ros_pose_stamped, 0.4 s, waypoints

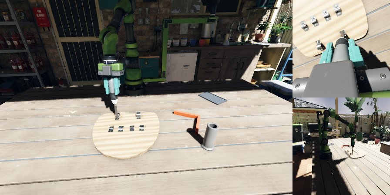R 351 -87 169, 15 -4 -99, -24 -97 0, 32. Camera 906 29 422, -88 5 -47, 7 100 -2
pose: {position: {x: 0.3508, y: -0.0871, z: 0.1690}, orientation: {x: 0.989, y: -0.122, z: 0.078, w: 0.010}}
gripper: {position: 0.0318}

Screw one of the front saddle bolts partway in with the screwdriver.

pose: {position: {x: 0.3503, y: -0.0863, z: 0.1693}, orientation: {x: 0.989, y: -0.122, z: 0.080, w: 0.010}}
gripper: {position: 0.0004}
